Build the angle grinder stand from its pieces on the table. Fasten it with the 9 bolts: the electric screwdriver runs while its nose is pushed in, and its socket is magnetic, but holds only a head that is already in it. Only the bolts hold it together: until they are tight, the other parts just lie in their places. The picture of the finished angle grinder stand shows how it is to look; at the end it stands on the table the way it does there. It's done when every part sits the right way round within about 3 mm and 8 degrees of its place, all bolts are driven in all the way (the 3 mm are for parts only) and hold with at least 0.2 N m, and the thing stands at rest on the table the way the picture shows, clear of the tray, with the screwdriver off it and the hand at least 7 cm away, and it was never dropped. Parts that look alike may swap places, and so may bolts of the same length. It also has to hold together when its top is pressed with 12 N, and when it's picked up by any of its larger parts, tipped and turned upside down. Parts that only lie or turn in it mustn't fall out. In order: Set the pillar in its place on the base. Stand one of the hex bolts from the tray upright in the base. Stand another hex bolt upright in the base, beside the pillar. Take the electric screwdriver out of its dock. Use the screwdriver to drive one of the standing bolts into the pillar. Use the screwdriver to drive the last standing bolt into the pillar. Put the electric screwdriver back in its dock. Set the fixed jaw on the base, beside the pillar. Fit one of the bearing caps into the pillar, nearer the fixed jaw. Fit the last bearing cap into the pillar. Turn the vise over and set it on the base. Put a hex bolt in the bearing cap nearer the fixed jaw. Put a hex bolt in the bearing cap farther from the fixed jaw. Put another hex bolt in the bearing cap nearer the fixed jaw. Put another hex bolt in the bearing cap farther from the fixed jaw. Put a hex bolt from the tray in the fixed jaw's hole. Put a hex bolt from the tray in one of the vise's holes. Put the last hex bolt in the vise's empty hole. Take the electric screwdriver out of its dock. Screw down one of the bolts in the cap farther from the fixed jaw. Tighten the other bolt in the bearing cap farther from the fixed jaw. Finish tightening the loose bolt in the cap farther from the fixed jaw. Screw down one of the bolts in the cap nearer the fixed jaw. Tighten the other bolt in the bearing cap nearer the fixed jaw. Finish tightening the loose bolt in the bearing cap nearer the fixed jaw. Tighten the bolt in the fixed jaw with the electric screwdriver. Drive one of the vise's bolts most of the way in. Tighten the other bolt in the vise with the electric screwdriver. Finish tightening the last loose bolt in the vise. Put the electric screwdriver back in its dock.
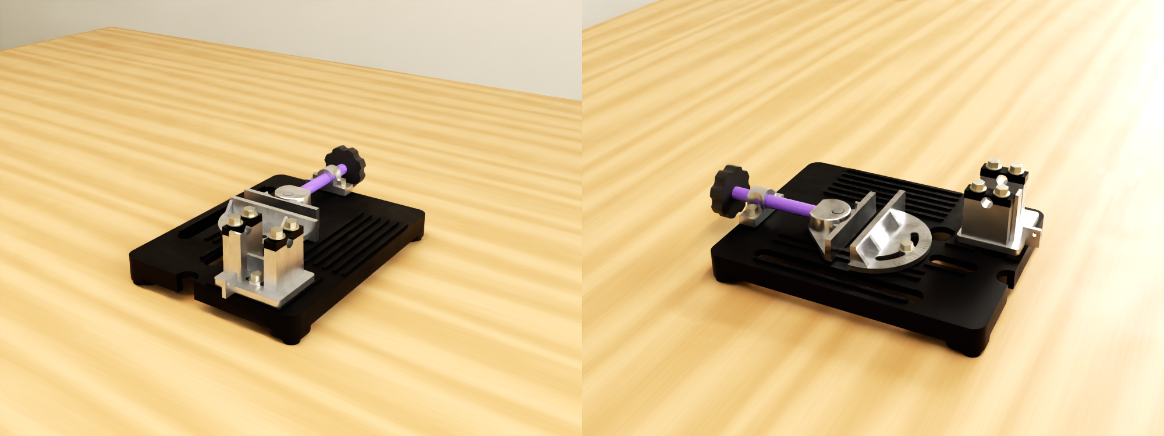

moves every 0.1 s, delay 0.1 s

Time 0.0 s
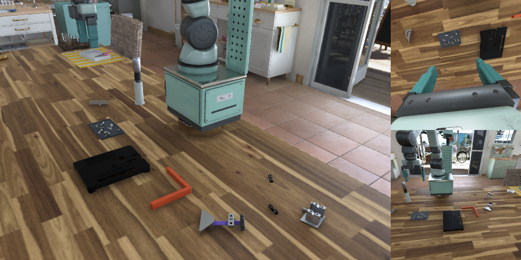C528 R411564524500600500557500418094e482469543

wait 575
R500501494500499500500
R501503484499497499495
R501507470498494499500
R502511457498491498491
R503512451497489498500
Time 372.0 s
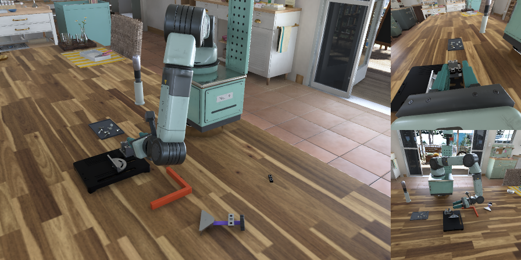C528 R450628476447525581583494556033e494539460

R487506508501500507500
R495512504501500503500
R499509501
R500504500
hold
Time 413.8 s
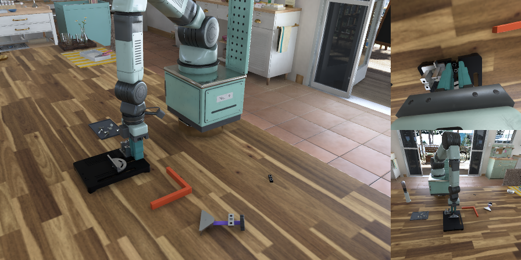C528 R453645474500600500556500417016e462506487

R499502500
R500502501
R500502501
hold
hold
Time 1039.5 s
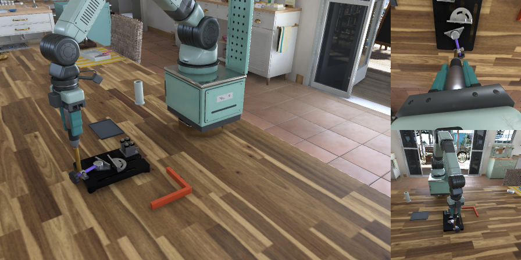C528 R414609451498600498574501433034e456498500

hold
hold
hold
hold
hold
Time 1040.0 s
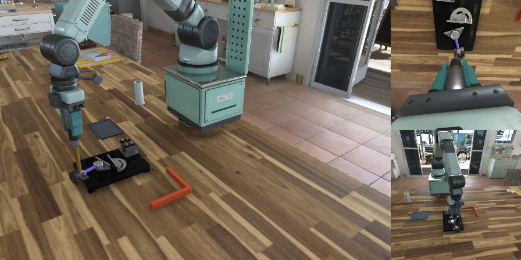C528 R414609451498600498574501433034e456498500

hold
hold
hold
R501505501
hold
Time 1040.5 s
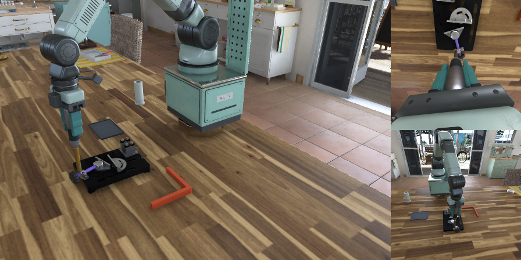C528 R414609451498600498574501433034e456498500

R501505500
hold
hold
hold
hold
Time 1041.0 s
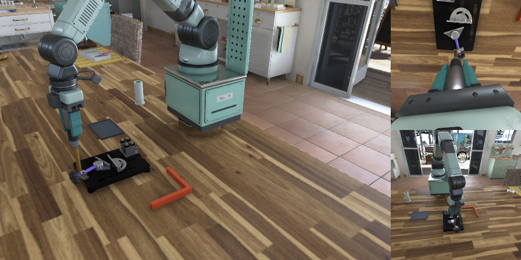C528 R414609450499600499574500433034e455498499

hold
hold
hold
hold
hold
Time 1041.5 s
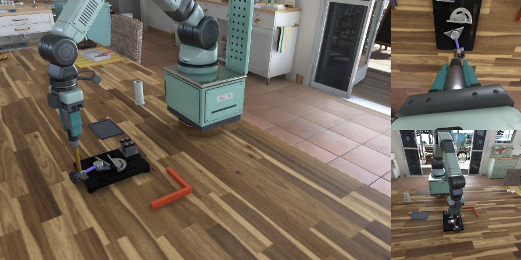C528 R414609450499600499574500433034e455498499

hold
hold
R501505500
hold
hold
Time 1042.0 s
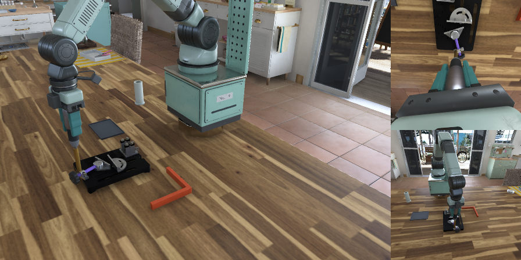C528 R414609450499600499574500433034e455499499

R502505500
hold
hold
hold
hold
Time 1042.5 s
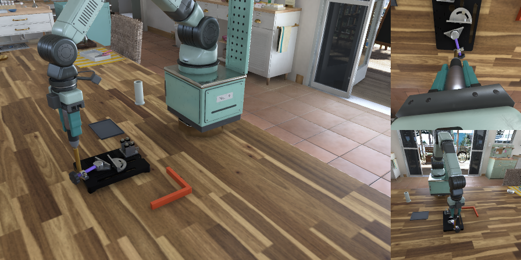C528 R414609450499600499574500433034e455499499

hold
hold
hold
hold
R501504501
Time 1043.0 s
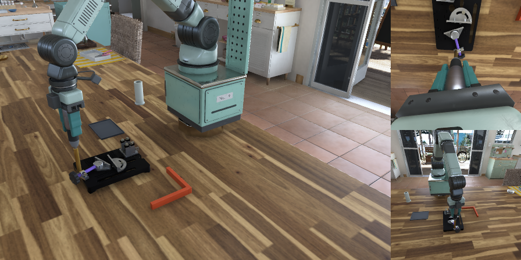C528 R414609450499600499574500433034e455499499

hold
R502504503
R503505503
R503505503
hold
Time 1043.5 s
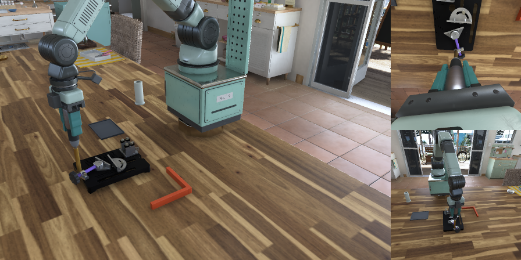C528 R414609451498600498574500433034e456498500

hold
hold
hold
hold
hold
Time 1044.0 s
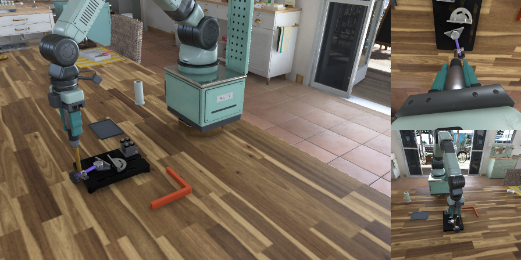C528 R414609451498600498574500433034e456498500

hold
hold
hold
hold
R502504501
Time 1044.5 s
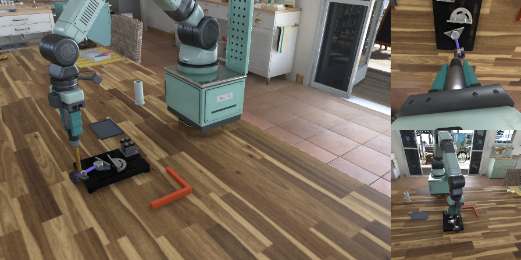C528 R414609451498600498574500433034e456498500

R500504501
R499505501
hold
hold
hold
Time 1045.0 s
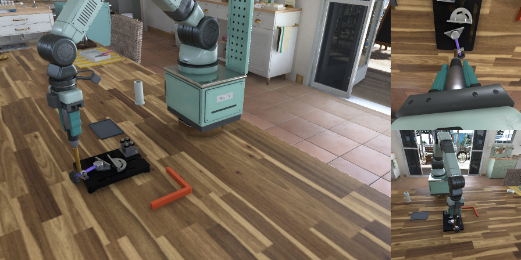C528 R413609451499600499574500433034e455498500

hold
hold
hold
hold
hold
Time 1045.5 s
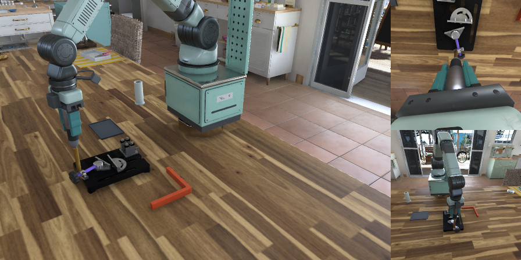C528 R413609451499600499574500433034e455498500

hold
hold
hold
hold
R502505501
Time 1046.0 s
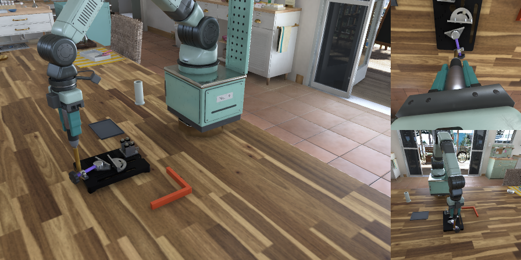C528 R413609451499600499574500433034e455498500

R503504500
hold
R502505501
hold
hold
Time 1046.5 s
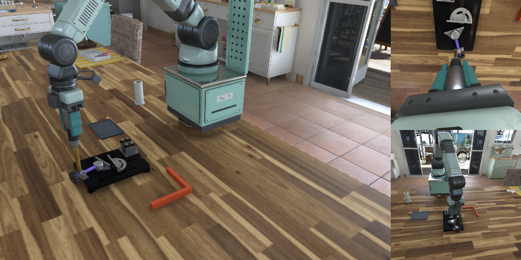C528 R414609451499600499574500433034e455498500

hold
hold
hold
hold
hold
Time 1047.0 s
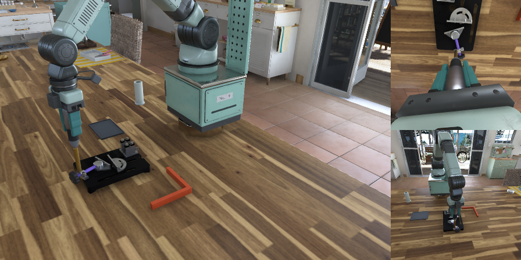C528 R414609451499600499574500433034e455498500

hold
hold
hold
hold
hold
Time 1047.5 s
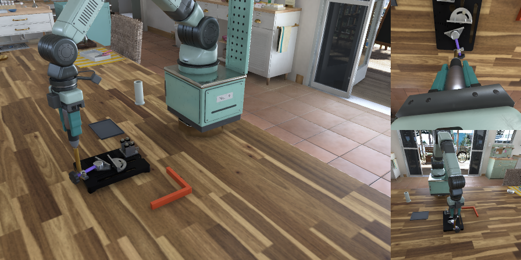C528 R414609451499600499574500433034e455498500

hold
hold
hold
hold
hold
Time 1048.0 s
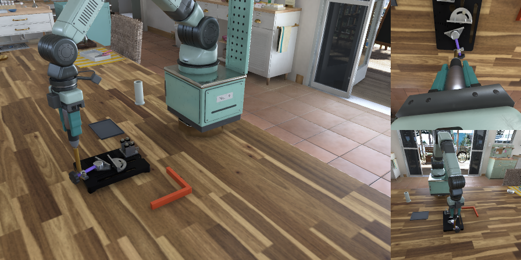C528 R414609451499600499574500433034e455498500

hold
hold
hold
hold
hold
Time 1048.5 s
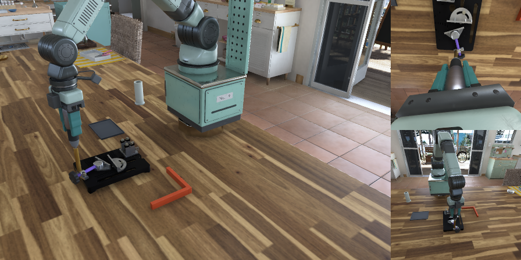C528 R414609451499600499574500433034e455498500

hold
hold
hold
hold
hold
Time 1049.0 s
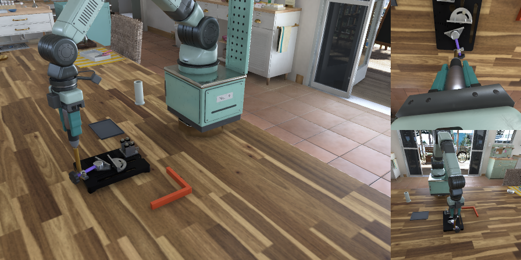C528 R414609451499600499574500433034e455498500

hold
hold
hold
hold
hold
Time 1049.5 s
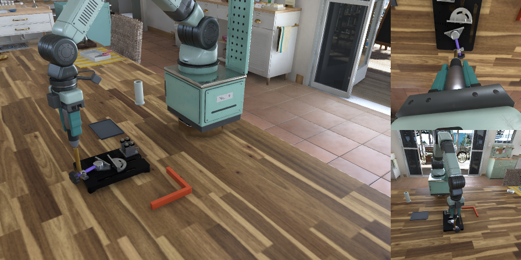C528 R414609451499600499574500433034e455498500

hold
hold
hold
hold
hold
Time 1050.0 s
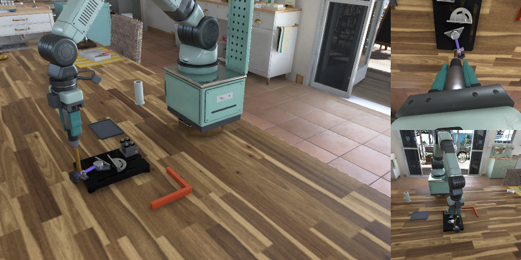C528 R414609451499600499574500433034e455498500

hold
hold
hold
hold
hold
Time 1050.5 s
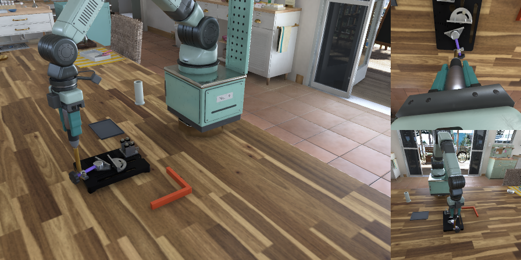C528 R414609451499600499574500433034e455498500

hold
hold
hold
hold
hold
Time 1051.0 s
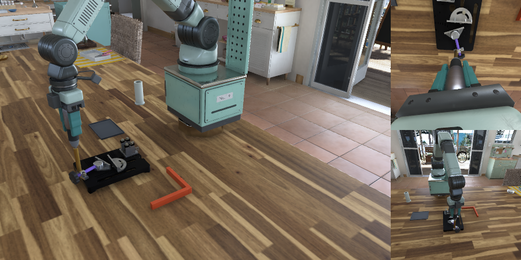C528 R414609451499600499574500433034e455498500

hold
hold
hold
hold
hold
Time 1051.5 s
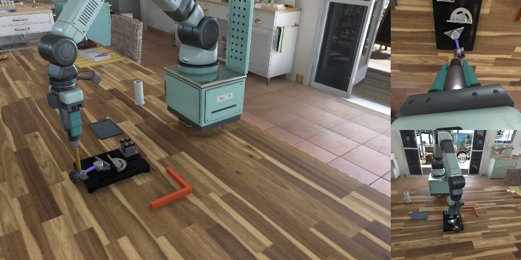C528 R414609451499600499574500433034e455498500

hold
hold
hold
hold
hold
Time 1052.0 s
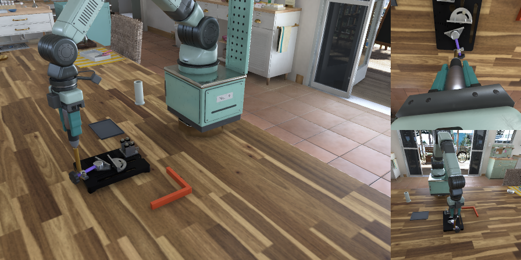C528 R414609451499600499574500433034e455498500

hold
hold
hold
hold
hold
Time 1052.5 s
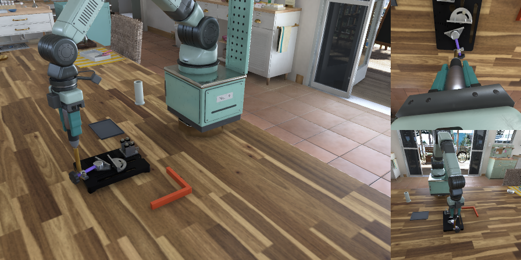C528 R414609451499600499574500433034e455498500

hold
hold
hold
hold
hold
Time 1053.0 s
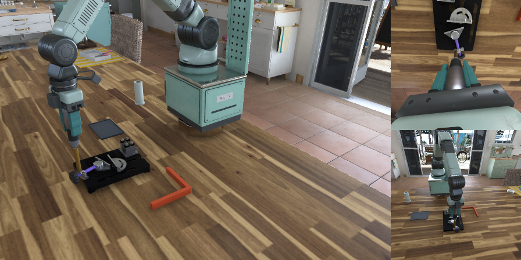C528 R414609451499600499574500433034e455498500

hold
hold
hold
hold
hold
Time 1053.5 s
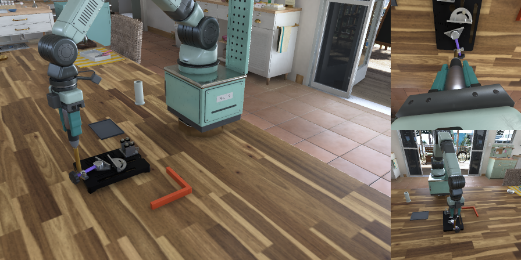C528 R414609451499600499574500433034e455498500

hold
hold
hold
hold
hold
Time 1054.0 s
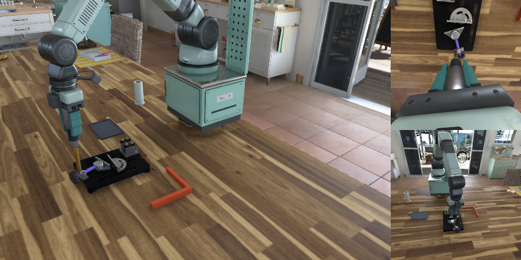C528 R414609451499600499574500433034e455498500

hold
hold
hold
hold
hold
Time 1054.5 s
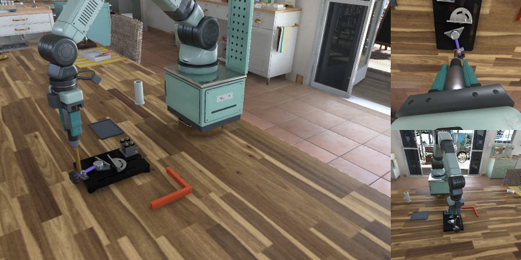C528 R414609451499600499574500433034e455498500

hold
hold
hold
hold
hold
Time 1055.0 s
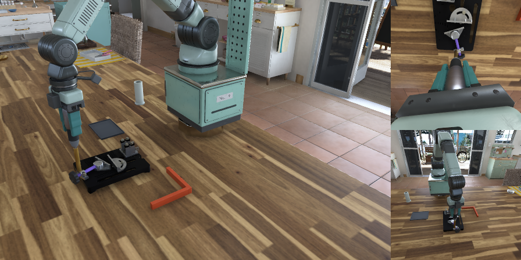C528 R414609451499600499574500433034e455498500

hold
hold
hold
hold
hold
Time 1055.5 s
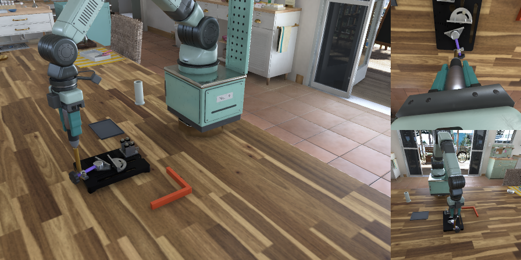C528 R414609451499600499574500433034e455498500

hold
hold
hold
hold
hold
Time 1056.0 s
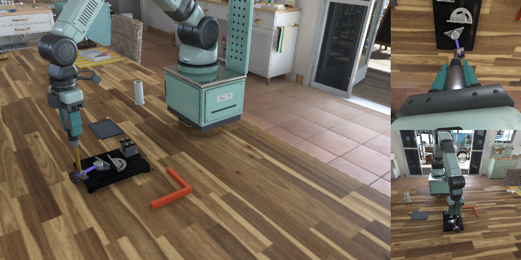C528 R414609451499600499574500433034e455498500

hold
hold
hold
hold
hold
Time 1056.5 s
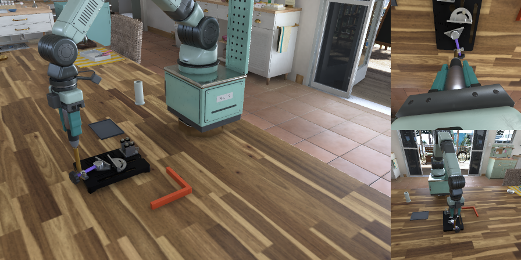C528 R414609451499600499574500433034e455498500

hold
hold
hold
hold
hold
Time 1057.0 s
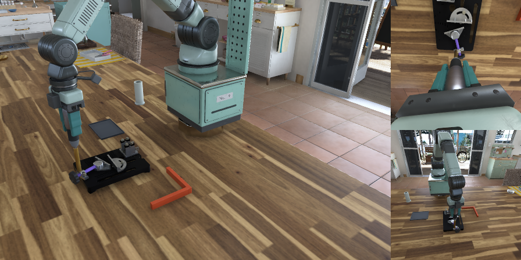C528 R414609451499600499574500433034e455498500

hold
hold
hold
hold
hold
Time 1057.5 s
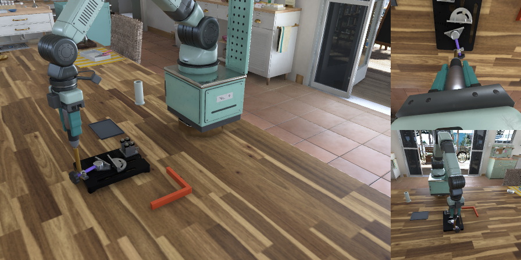C528 R414609451499600499574500433034e455498500

hold
hold
hold
hold
hold
